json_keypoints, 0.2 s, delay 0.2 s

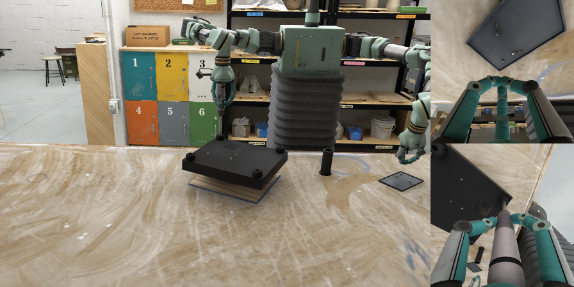R 435 -408 257, 2 0 -100, -95 31 -2, 22, tips 0 -17 144, 22 12 147, -14 7 145. L 506 309 62, -28 2 -96, 42 -90 -14, 0, tips 0 4 145, 4 -4 145, -6 -3 146. Base. Camera 1805 -383 641, -93 -3 -38, -4 100 1
{"right": {"points": [432.4, -408.2, 377.2, 454.9, -414.4, 257.6, 414.8, -401.1, 256.8], "thumb": [0.0, -17.1, 144.4], "index": [22.1, 11.6, 146.7], "middle": [-14.0, 6.6, 145.0]}, "left": {"points": [539.4, 307.5, 176.8, 510.4, 300.4, 60.2, 501.9, 318.4, 62.9], "thumb": [0.0, 4.5, 145.1], "index": [3.9, -4.2, 145.4], "middle": [-5.8, -3.2, 146.0]}, "base": [0.0, 0.0, 0.000]}

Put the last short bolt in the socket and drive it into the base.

{"right": {"points": [432.7, -408.0, 369.9, 454.9, -414.2, 250.3, 414.9, -401.0, 249.6], "thumb": [0.0, 10.8, 126.4], "index": [-20.8, -12.6, 110.8], "middle": [21.1, -7.4, 118.9]}, "left": {"points": [539.2, 307.8, 176.8, 520.3, 279.2, 56.8, 491.6, 340.2, 66.1], "thumb": [0.0, -25.1, 122.1], "index": [-30.9, 17.5, 108.1], "middle": [31.2, 18.1, 107.6]}, "base": [-0.1, 0.0, 0.000]}
